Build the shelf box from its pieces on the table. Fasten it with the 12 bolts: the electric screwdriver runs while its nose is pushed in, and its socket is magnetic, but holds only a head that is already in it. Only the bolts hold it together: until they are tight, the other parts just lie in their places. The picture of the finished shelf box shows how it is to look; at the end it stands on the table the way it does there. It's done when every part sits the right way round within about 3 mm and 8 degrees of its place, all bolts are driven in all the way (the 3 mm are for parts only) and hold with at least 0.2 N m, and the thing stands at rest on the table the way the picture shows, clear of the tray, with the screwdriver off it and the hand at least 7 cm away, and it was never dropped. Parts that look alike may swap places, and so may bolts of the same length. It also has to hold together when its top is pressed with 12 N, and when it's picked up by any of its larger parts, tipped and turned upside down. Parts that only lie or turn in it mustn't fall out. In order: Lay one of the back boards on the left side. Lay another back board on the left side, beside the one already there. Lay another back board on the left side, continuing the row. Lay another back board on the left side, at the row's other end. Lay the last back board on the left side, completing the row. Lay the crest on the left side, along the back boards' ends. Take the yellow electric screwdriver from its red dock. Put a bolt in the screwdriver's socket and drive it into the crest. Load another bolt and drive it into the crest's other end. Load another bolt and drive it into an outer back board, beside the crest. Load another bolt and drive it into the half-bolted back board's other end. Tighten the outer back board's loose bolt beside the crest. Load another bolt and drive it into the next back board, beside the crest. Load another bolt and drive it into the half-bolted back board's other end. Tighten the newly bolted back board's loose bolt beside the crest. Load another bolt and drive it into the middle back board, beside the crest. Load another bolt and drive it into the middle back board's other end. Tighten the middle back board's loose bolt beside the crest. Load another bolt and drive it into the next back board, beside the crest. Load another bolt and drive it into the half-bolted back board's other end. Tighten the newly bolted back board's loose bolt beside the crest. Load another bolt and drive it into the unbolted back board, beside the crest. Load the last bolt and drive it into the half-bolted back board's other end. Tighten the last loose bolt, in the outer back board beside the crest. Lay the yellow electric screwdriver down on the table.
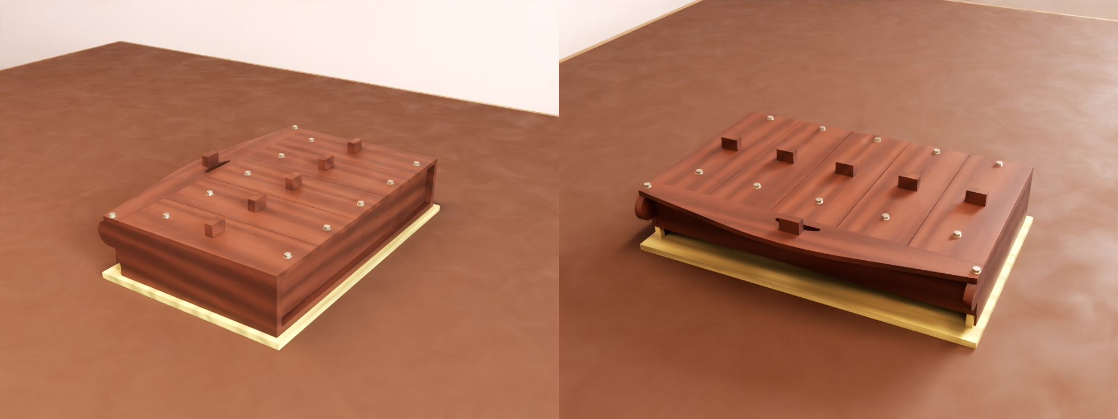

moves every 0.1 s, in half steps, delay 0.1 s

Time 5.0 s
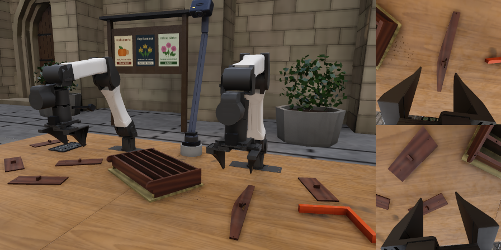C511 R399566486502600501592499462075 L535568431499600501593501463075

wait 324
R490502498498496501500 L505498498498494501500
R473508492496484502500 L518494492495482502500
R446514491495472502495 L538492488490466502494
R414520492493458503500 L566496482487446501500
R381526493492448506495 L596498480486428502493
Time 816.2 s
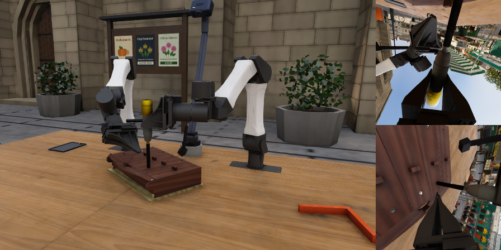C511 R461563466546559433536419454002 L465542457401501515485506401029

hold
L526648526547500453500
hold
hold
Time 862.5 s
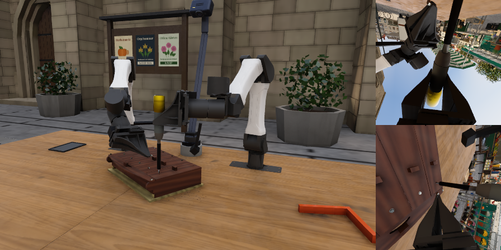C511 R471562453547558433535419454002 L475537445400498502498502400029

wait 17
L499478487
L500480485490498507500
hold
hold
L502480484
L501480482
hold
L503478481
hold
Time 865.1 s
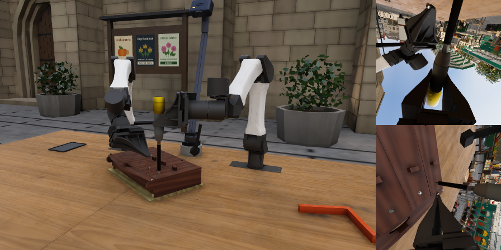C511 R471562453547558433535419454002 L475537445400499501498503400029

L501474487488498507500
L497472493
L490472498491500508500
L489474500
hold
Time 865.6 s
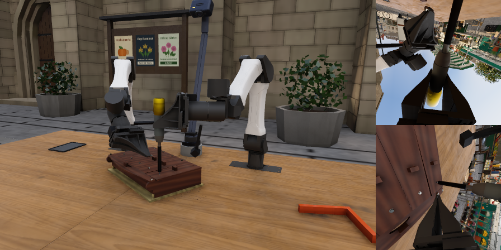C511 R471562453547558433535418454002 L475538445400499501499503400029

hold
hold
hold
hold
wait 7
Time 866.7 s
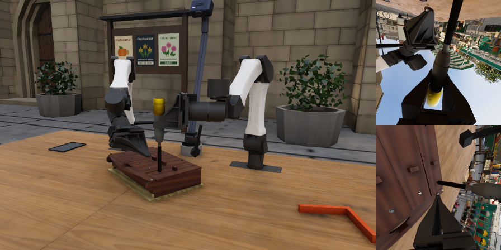C511 R471562453547558433535418454002 L475538445400499501499503400029

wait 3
L490466498489500509500
L489456500485498511500
L489450500484498514500
L488450503
L488450503
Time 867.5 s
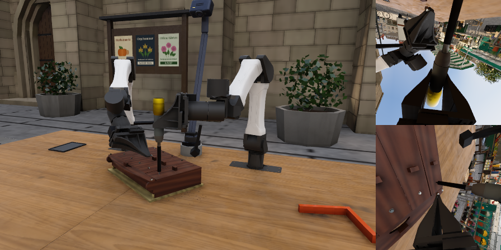C511 R471562453547558433535418454002 L474538445400499501499503400029

hold
hold
L493450499
hold
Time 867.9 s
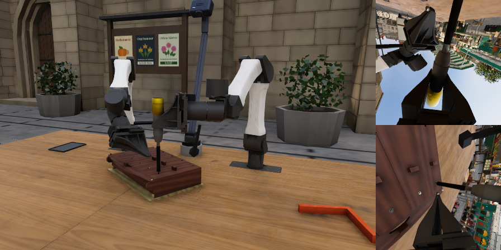C511 R471562453547558433535418454002 L474538445400499501499503400029

hold
hold
hold
R500496500
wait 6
L493452499
L493464494487500510500
L496480491492500506500
L495484489
L495486489
L494490492493500505500
L495492493495500504500
L496502495500500500500
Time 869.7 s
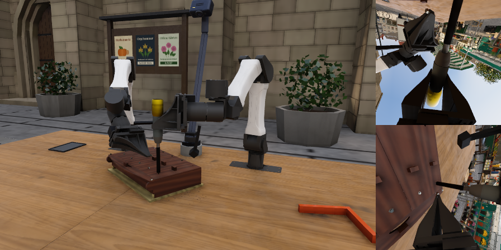C511 R471562453547558433535418454002 L474539445400500501499504400029

L498514495504500498500
L502516484503496497500
L506514473499490498500
L507512471
L507512471499490498500
hold
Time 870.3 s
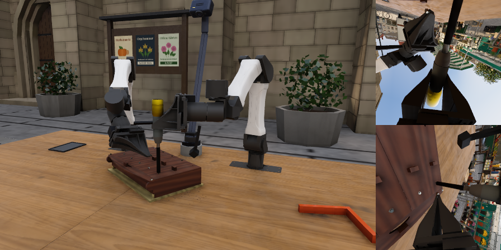C511 R471562453547558433535418454002 L474539444400500500500504400029

L505512472
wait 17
L505512476
L500512485499494498500
L499528494506498493500
L504568500519498483500
L510606509532498473500
L515638520546500465500
L519654529554500459500
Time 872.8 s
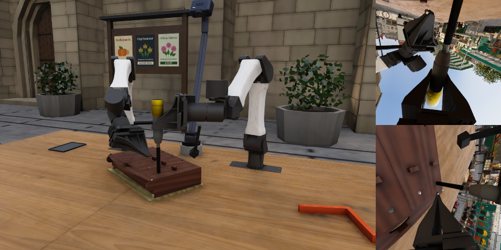C511 R471562453547558433535418454002 L474540444400500500500505400029

L520654531554500459500
L522650530
hold
hold
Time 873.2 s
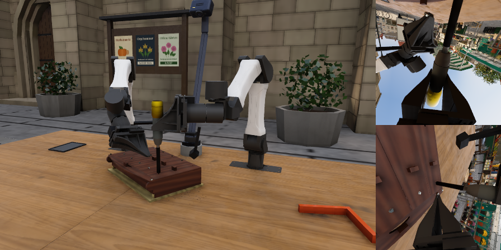C511 R471562453547558433535418454002 L474541444400501501499506400029

hold
hold
hold
L521646528
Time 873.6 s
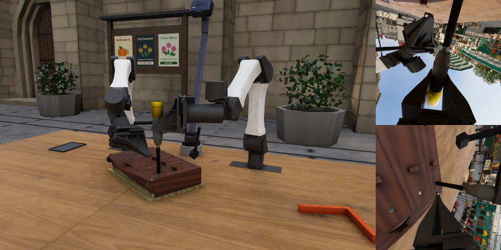C511 R471562453547558433535418454002 L474541444400501501499506400029

hold
L519626522545500467500
L508576509526500480500
L500526500510500493500
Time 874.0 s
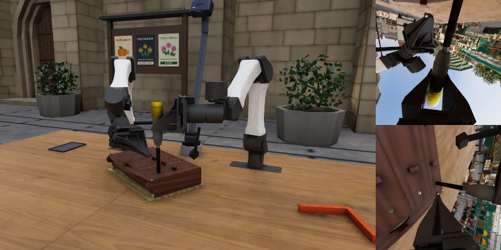C511 R471562453547558433535418454002 L474541444400501501499506400029

L496482495495500504500
L494456492485500511500
L494456492483500512500
L494460492
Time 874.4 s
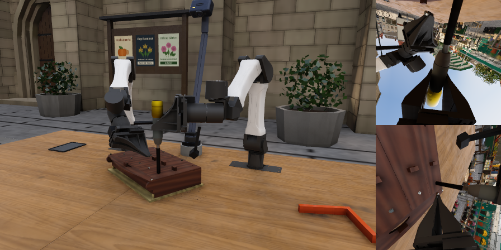C511 R471562453547558433535418454002 L474540444400500501499506400029

hold
hold
L494464492
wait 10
L496454491483498512500
L499432492477498517500
L499410492469496520500
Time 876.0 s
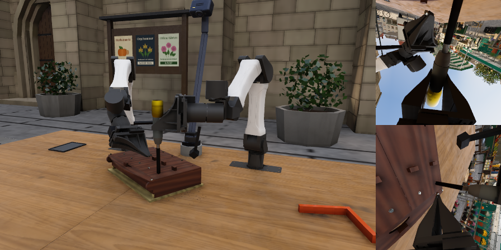C511 R471562453547558433535418454002 L474540444400500501499505400029

L499394494465496524500
L499382494460498528500
L500374496458498529500
L500370496456498530500
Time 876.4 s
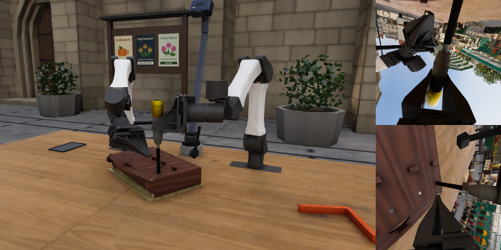C511 R471562453547558433535418454002 L474539444400499501499505400029

L499366498455498533500
L501362497454498533500
L501358497
L501354497452498534500
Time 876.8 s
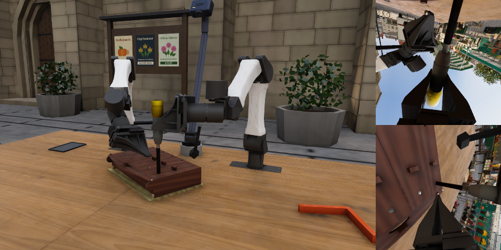C511 R471562453547558433535418454002 L474539444400499501499505400029

L501352497450498535500
L501350497
hold
L503388501464498527500
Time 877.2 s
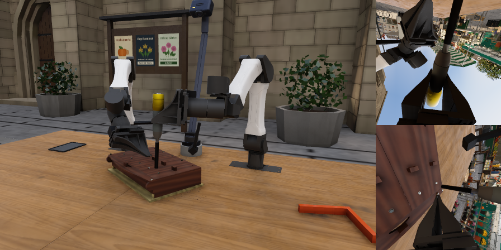C511 R471562453547558433535418454002 L474533444400494501499498400029

L506410508471500519500
L510424513478500514500
L515430520481502513500
L518434521482502510500
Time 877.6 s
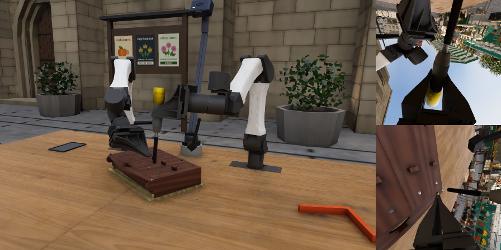C511 R471562453547558433535418454002 L474530444400492501499494400029

L515442520484502509500
hold
hold
hold
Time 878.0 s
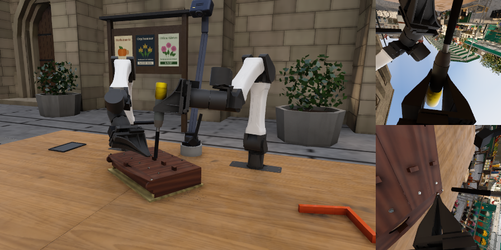C511 R471562453547558433535418454002 L475527446400491502499493400029

hold
hold
hold
hold
hold
hold
hold
hold
hold
hold
hold
R500496500500500500500
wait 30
R499498503502500499500 L504454505485500511500
R489498516509504492500 L490444491488492516500
R475498528521508484500 L470430476492482521500
R452500541534516472500 L442420468501472528500
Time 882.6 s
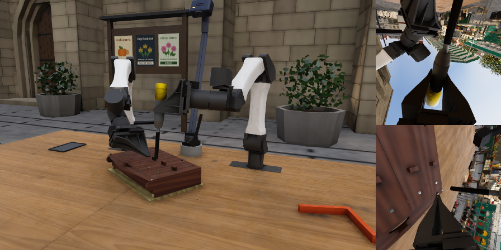C511 R470562453547558433535418454002 L475527446400492502498494400029

R421500550547524462500 L414410463508466534500
R395502559555534452500 L386404469515462539500
R382506565562542442500 L375400478521460543500
R383522571571548434500 L370398492526458550500
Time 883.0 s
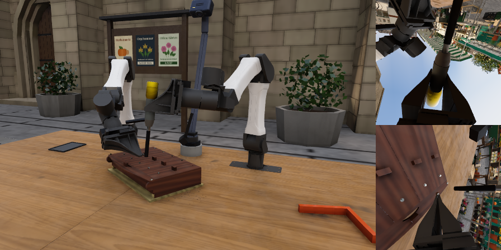C511 R461562456547561437521422440002 L466526444401488492507502400029

R388536578576552425500 L370398507531458552500
R390534583579556417500 L374400522533460555500
R391524585576560410500 L382402534535462555500
R394514582570562406500 L392408547535466555500
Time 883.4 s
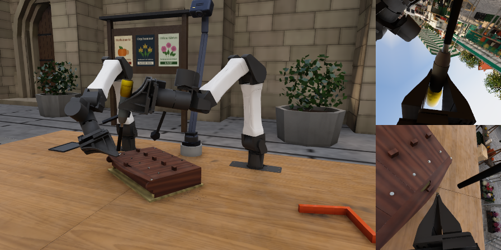C511 R440566463549565442484441421002 L447524448404482477520519404029

R400508576564562406500 L401414554532470554500
R415506570553558411500 L419424553525478548500
R428504560543552420500 L437434545520484541500
R449504548533540435500 L457442527512490536500
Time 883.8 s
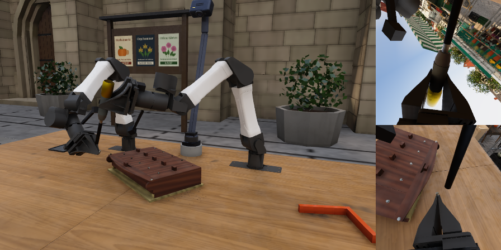C511 R421568472554562443444475421002 L430524458409479464527537411029

R465502535523528453500 L474444511506492533500
R483502521514516468500 L485436500500494530500
R497504514508508479500 L491428495
L494418496
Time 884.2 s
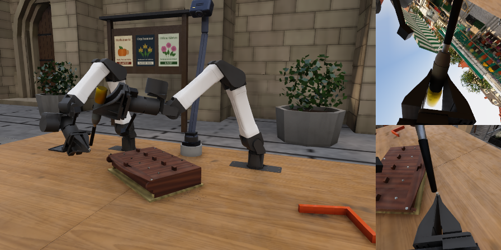C511 R413567477556557439428497431002 L424529463411481460529543415029

L496410500497498532500
hold
R505508507506502489500
hold
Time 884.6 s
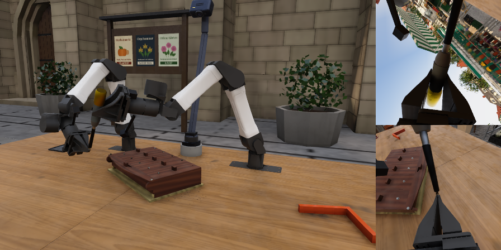C511 R413567478557556439427499431002 L424530462411481458530544415029

L498412501
L498412501494500531500
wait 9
R505506507
R505498502500500491500 L503412501493500529500
R505486498495498493500 L508410499492500527500
R505480498492498492500 L511408500
R505478496490498493500 L511410500
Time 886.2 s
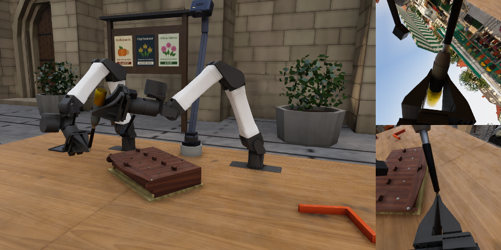C511 R413567478557555439428499431002 L424530462411481458530544416029

R507476495490498493500 L508420503493502523500
R507474495488498492500 L503434507495502519500
R506470493486498493500 L500450511496504515500
R506466493486496493500 L499466512498504510500
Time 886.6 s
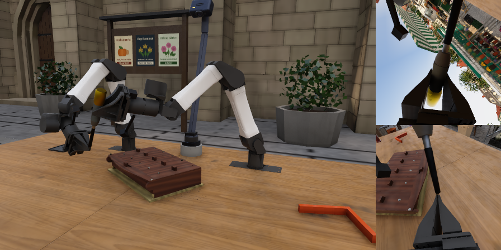C511 R414566478559553439428499430002 L424530462411481458530544415029

R506466489483496496500 L499470512497504508500
R506464484479496498500
R505464482480494500500
R504464483478494501500
R506464484
R505464482478494501500
hold
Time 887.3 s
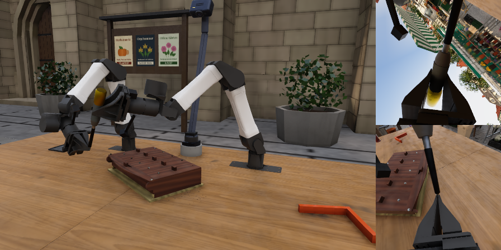C511 R414565477559553438428498430002 L424530462411481459530544415029

hold
hold
hold
hold
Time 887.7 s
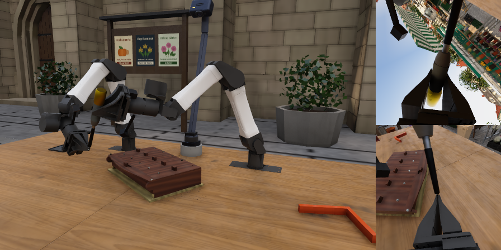C511 R414565477558552438429496430002 L424530462411481458530544415029

hold
hold
hold
hold
hold
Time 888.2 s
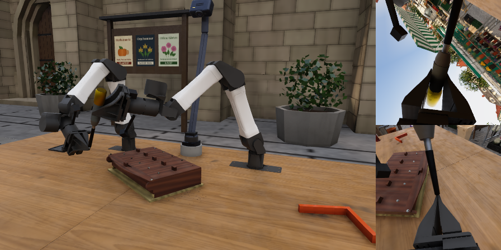C511 R414565476558552438429495430001 L424530462411481458530544415029

hold
hold
hold
hold
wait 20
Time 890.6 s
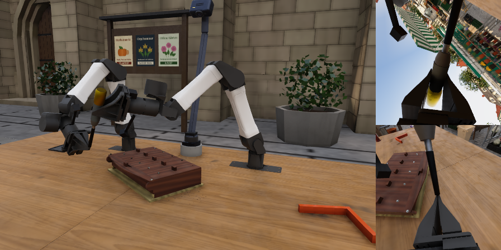C511 R414565476559551437429495430001 L424530462411481458530544415029

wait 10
R504470489486496497514
R504470489486496497510
hold
R502474490
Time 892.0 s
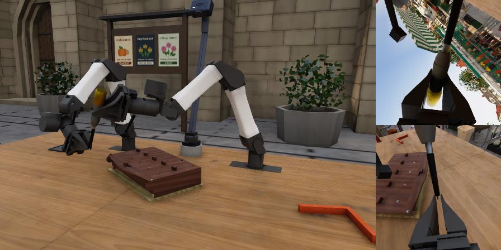C511 R414564476559551437429495429012 L424530462411481458531544416029

L500462509
R501478493491498500500 L509424505495504519500
R499486494495498502500 L520382500492504527500
R497496499496500502500 L527358497489504529500
R496508502496498502500 L532344499486506528500
R499518503497496508500 L552350495481510521500
R506526499496490515500 L575360487477512517500
R522526486488478527500 L601368482471514513500
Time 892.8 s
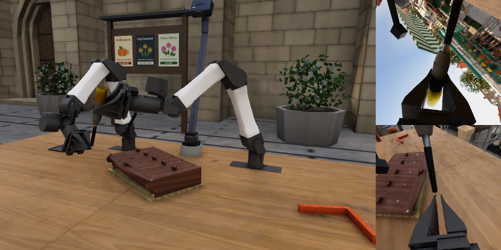C511 R414565476559551437430493429012 L426527461410482460530542415029

R540524472479466542500 L623380481465516509500
R568512457466450556500 L640402485462518503500
R593496444453438567500 L646418490461520500500
R608484437442432571500 L650432504460522498500
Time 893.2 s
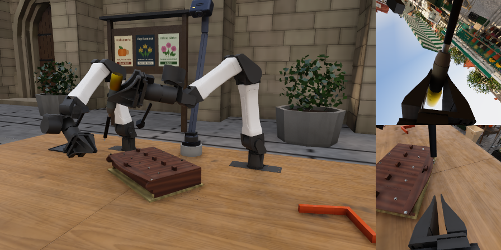C511 R421567474561554442442480421012 L441518455408480465527533410029

R620482441437430571500 L651442515460522498500
R624488448439432566500 L648450529459524496500
R624494454441434561500 L643460538459524496500
R624498459441436554500 L638472546458524494500
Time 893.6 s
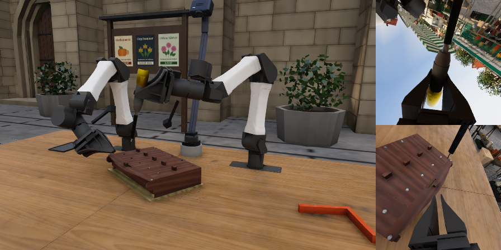C511 R441564468564558449481448417012 L462516453405482473523520405029

R627502462439436551500 L634486552458524494500
R632508468440438548500 L629500561460524494500
R637510475439438546500 L624514568462524493500
R642508481438438543500 L616524571464522492500
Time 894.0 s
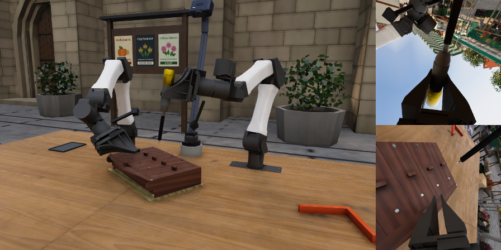C511 R461563465567559456517429432012 L482517457403485482517507402029

R642504486438440538500 L606530572464522492500
R636502493441446530500 L591534563468518492500
R624500498448452525500 L573536551473514494500
R598500499458464518500 L549538533484510494500
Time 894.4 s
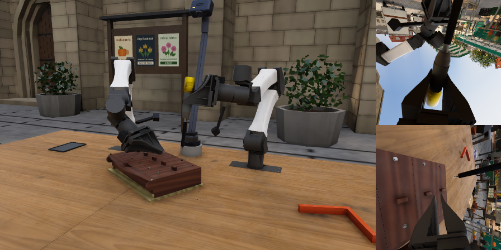C511 R483563466571559462545420460012 L497524465401488489511495401029

R570500495469474514500 L529540516492508492500
R541500489 L514536503499506492500
R521502484486492504500 L506530493499502494500
L500522491498502496500
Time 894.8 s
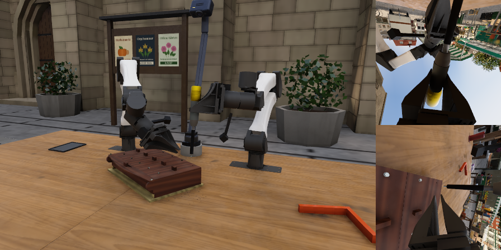C511 R494562469573558465553419477012 L502531467401493492508495400029

L500516491499500498500
R503500481
hold
R504498483492500501500 L502490495
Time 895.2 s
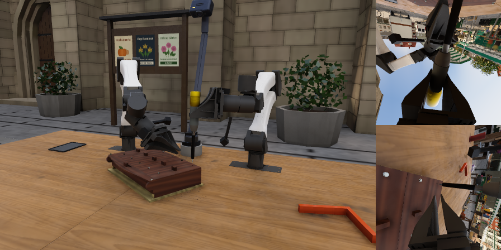C511 R494563469573558465554419477012 L501535466400496493507498400029

hold
hold
hold
hold
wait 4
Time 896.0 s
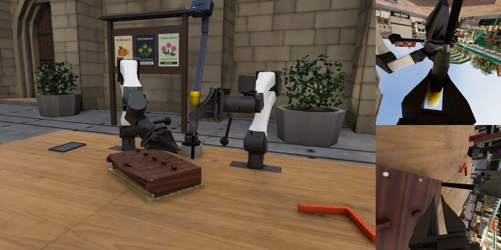C511 R494563469574558465554419477012 L501535466400496493507499400029

hold
hold
hold
hold
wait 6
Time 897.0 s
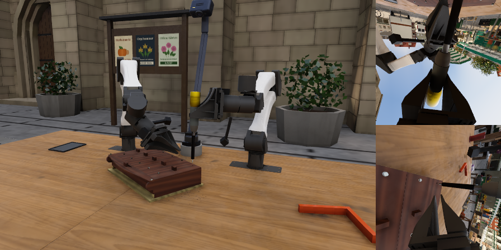C511 R494563469574558465554419477012 L501535466400496493507499400029

hold
R501496488496500500500 L500486491
R500492496497500499500 L500482485491496504500
R500492500 L500482480493496505500
R500492500499500498500 L500482480493496505500
L500482480493496505500
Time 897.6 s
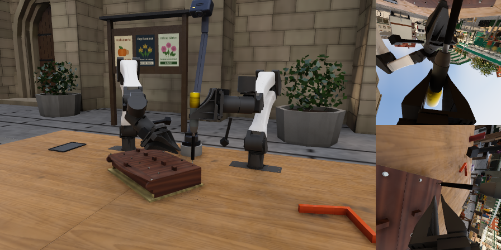C511 R494563469574558465554419477012 L501536466400497492508500400029

L499480483
L499476487492498506500
hold
L500474489
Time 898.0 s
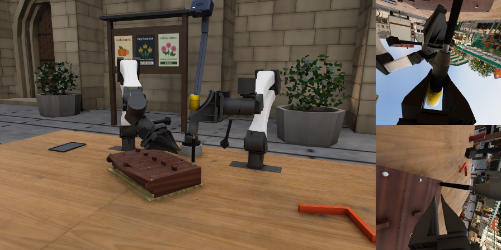C511 R494563469574558465553419477012 L501537465400498492508502400029

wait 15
L500476496492502506500
L500480500493504505500
L499482503493506505500
L500482504
L500482504493506505500
L500482504
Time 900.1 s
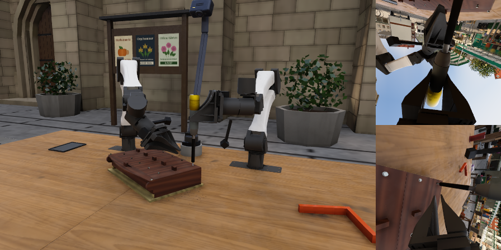C511 R494563469574558465553419477012 L501537465400498493507502400029

L500482504493506505500
L500482504
hold
hold
